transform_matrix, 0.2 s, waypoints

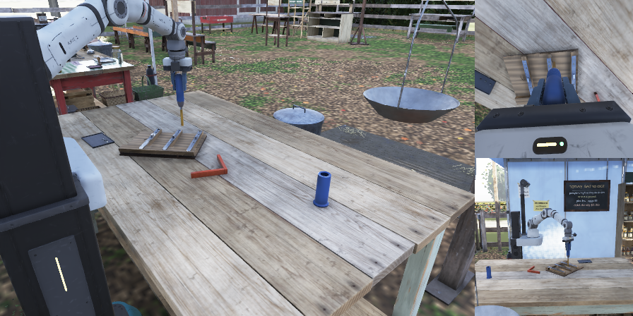R 454 -620 236, 2 -1 -100, -69 -73 0, 32. Base. Camera -817 8 578, 73 -53 -44, -59 -81 0
matrix: 0.726 -0.688 0.016 0.454 -0.687 -0.726 -0.013 -0.620 0.021 -0.002 -1.000 0.236; gripper: 0.032
base: 0.000 0.000 0.000

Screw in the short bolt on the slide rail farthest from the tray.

matrix: 0.726 -0.687 0.017 0.433 -0.687 -0.727 -0.014 -0.648 0.022 -0.002 -1.000 0.243; gripper: 0.000
